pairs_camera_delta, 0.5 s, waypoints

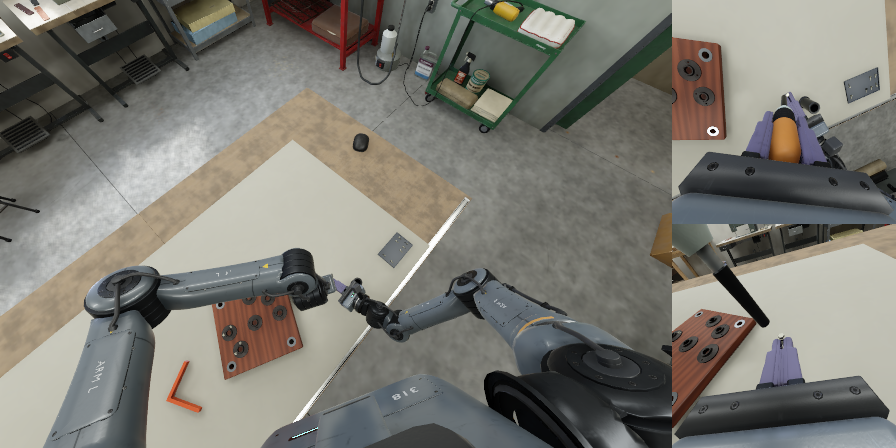R -11 230 880, -72 -37 58, 62 -71 33, 3. L -42 193 720, 9 17 98, 96 -29 -3, 31. Base. Camera 1024, 0 -36 -93

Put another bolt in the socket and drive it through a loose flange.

R: position x=-4 y=+3 z=-1 rotation rx=+2.5 ry=+0.5 rz=-1.5 grip=-2 | L: position x=+5 y=-3 z=+0 rotation rx=+0.5 ry=+0.0 rz=+0.0 grip=-31
